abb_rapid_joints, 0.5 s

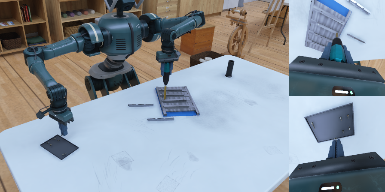R joints 64 85 -74 86 -89 79 75, 387 -548 815, 1 3 -100, -97 -26 -1, 2. L joints 110 24 -99 105 -73 84 -121, 403 46 956, 1 0 -100, -35 -94 0, 33. Torso joints 316. Base. Camera 1356 -873 1575, -67 54 -50, 62 79 3
T_ROB_R: MoveAbsJ [63.7,85.5,-74.2,86.0,-89.5,79.3,75.1], vmax, fine, tool0;
T_ROB_R: g_MoveTo 1.9;
T_ROB_L: MoveAbsJ [109.7,23.8,-99.3,105.2,-72.9,84.4,-121.3], vmax, fine, tool0;
T_ROB_L: g_MoveTo 33.4;
Set_torso [316.5];
Set_base [0.0,0.0,0.0];

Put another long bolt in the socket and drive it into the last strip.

T_ROB_R: MoveAbsJ [63.5,85.4,-72.2,90.0,-80.9,81.2,59.0], vmax, fine, tool0;
T_ROB_R: g_MoveTo 0.5;
T_ROB_L: MoveAbsJ [109.4,24.0,-99.5,105.4,-73.2,84.0,-121.3], vmax, fine, tool0;
T_ROB_L: g_MoveTo 0.3;
